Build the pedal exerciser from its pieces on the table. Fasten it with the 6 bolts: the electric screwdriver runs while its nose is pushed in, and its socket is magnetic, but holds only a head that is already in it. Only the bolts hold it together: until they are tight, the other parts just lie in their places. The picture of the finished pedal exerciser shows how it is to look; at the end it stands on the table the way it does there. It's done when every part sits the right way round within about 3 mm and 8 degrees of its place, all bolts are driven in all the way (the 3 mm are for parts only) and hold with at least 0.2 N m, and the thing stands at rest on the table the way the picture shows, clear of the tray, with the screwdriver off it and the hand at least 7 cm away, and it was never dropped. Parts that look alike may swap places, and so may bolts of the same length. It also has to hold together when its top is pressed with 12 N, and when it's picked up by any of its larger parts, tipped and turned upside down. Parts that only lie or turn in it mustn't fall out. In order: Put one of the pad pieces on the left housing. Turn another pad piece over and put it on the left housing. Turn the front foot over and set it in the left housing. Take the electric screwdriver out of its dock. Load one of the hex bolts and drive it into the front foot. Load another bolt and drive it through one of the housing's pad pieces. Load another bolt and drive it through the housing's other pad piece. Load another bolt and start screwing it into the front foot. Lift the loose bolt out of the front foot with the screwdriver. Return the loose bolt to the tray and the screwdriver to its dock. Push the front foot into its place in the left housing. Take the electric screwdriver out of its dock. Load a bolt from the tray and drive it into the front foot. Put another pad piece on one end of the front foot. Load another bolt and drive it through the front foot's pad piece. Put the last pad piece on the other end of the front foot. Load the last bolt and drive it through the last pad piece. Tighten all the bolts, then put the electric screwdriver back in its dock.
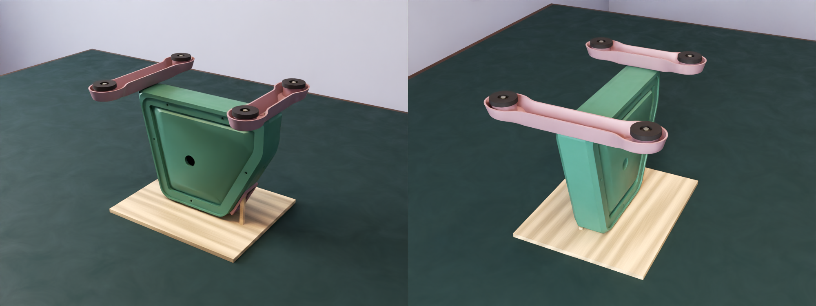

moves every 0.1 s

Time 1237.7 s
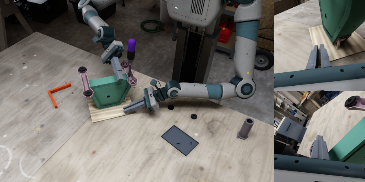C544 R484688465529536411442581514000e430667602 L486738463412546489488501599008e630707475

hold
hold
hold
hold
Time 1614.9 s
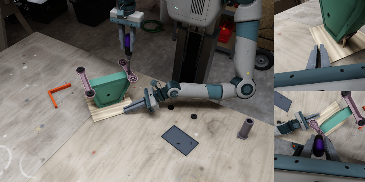C544 R492658483499600499408500538033e431595542 L486738462412546489488500599008e630707475

hold
hold
hold
hold
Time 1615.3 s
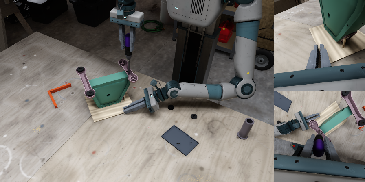C544 R491658483499600499408500538032e431596542 L486738462412546489488500599008e630707475

hold
hold
hold
hold
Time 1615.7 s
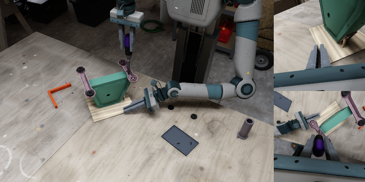C544 R491658483499600499408500538033e431596542 L486738462412546489488500599008e630707475

hold
hold
R501503499
R501502499
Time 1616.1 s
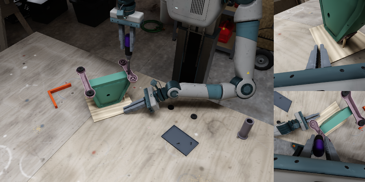C544 R491658483499600499408500538033e431596542 L486738462412546489488500599008e630707475

hold
hold
hold
hold
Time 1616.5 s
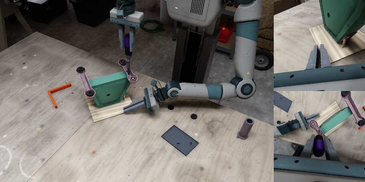C544 R491658483499600498408500538033e430596542 L486738462412546489488500599008e630707475

hold
hold
hold
hold
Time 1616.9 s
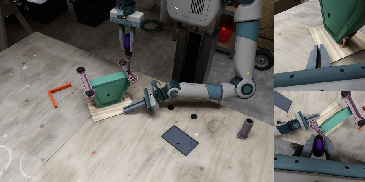C544 R491658483499600498408500538033e431596542 L486738462412546489488500599008e630707475

hold
hold
hold
hold
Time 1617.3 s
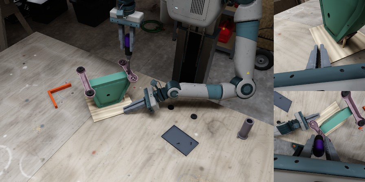C544 R491658483499600499408500538033e430596542 L486738462412546489488500599008e630707475

hold
hold
R501503500
R501502500
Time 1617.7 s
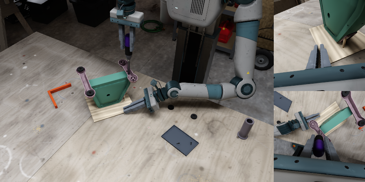C544 R491658483499600499408500538032e431596542 L486738462412546489488500599008e630707475

hold
hold
hold
hold
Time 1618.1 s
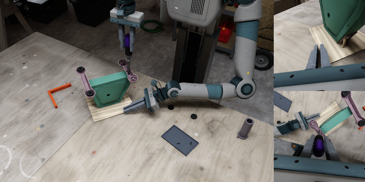C544 R491658483499600498408500538033e431596542 L486738462412546489488500599008e630707475

hold
R501503500
hold
hold
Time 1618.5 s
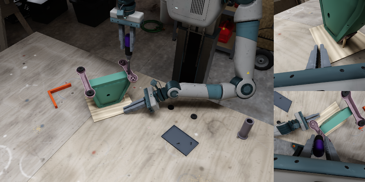C544 R491658483499600498408500538033e431596542 L486738462412546489488500599008e630707475

hold
R501502499
hold
hold
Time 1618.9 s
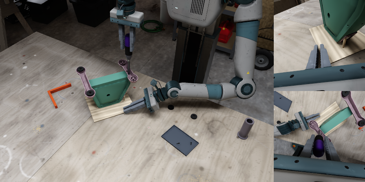C544 R491658483499600498408500538033e430596542 L486738462412546489488500599008e630707475

hold
hold
hold
hold
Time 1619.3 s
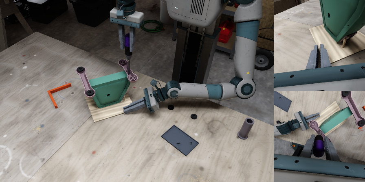C544 R491658483499600499408500538033e431596542 L486738462412546489488500599008e630707475

hold
hold
hold
R501501500
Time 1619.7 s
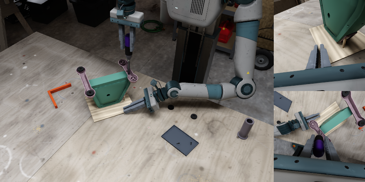C544 R491658483499600498408500538033e431596542 L486738462412546489488500599008e630707475

R501499500
R501499500
hold
hold
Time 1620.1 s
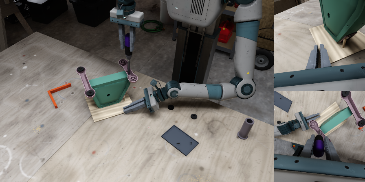C544 R491658483499600498408500538033e430596542 L486738462412546489488500599008e630707475

hold
hold
hold
hold
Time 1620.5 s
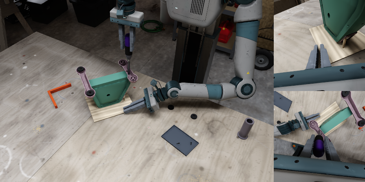C544 R491658483499600498408500538033e431596542 L486738462412546489488500599008e630707475

hold
hold
hold
hold
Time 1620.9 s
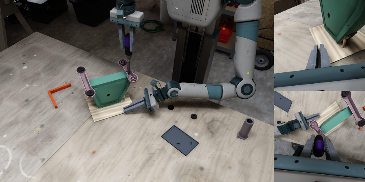C544 R491658483499600498408500538033e430596542 L486738462412546489488500599008e630707475

hold
hold
hold
R501499500
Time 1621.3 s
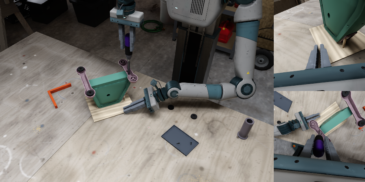C544 R491658483499600498408500538033e430596542 L486738462412546489488500599008e630707475

R501497500
hold
hold
hold
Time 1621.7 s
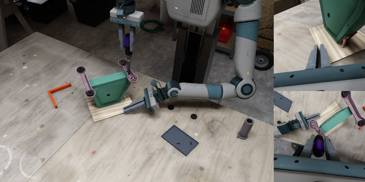C544 R491658483499600498408500538033e431596542 L486738462412546489488500599008e630707475

R501499501
R501498501
R500498501
hold
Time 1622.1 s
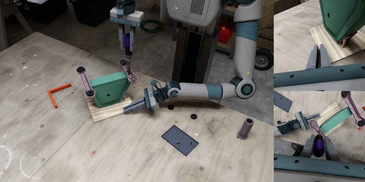C544 R491658483499600498408500538033e430596542 L486738462412546489488500599008e630707475

hold
hold
hold
hold
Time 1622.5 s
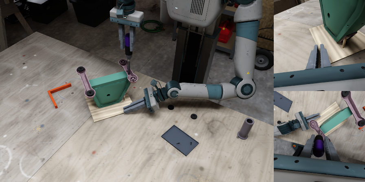C544 R491657483500600498408500538033e430596542 L486738462412546489488500599008e630707475

hold
R501497500
R502496500
R502495500
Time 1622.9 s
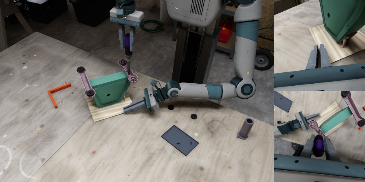C544 R491657483500600498408500538033e430596542 L486738462412546489488500599008e630707475

hold
hold
R501496501
hold
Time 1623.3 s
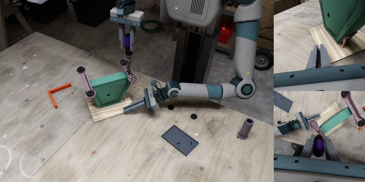C544 R492657483499600498408500538033e431595542 L486738462412546489488500599008e630707475

hold
hold
hold
hold
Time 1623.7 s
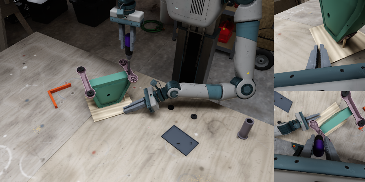C544 R492657483499600498408500538033e431595542 L486738462412546489488500599008e630707475

hold
hold
hold
R501497500
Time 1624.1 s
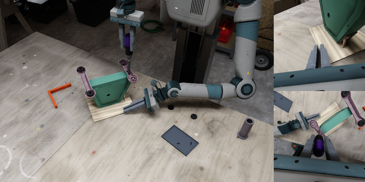C544 R492657483499600498408500538033e431595542 L486738462412546489488500599008e630707475

hold
hold
R501497501
hold
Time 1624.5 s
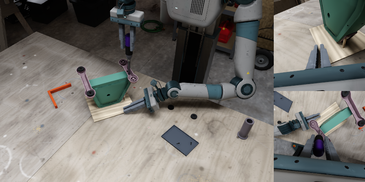C544 R492657483499600498408500538033e431595542 L486738462412546489488500599008e630707475

hold
hold
hold
hold
